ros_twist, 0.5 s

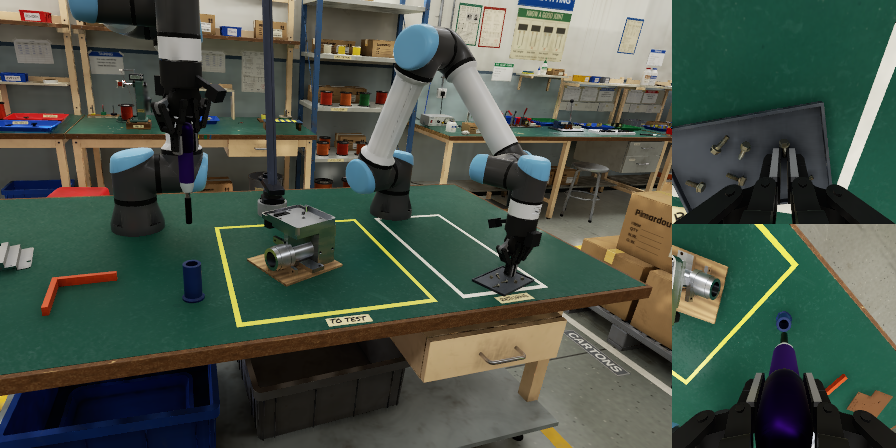R 511 -279 355, 0 0 -100, 71 -71 0, 34. L 579 530 30, 0 0 -100, -19 98 0, 5. Camera 1445 -292 544, -88 32 -36, 32 95 7

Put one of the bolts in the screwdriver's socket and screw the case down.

right_twist: {linear: {x: 0.000, y: 0.000, z: 0.000}, angular: {x: 0.00, y: 0.00, z: 0.00}}
right_gripper: {position: 0.024}
left_twist: {linear: {x: -0.007, y: -0.001, z: -0.006}, angular: {x: 0.00, y: 0.00, z: 0.00}}
left_gripper: {position: 0.008}
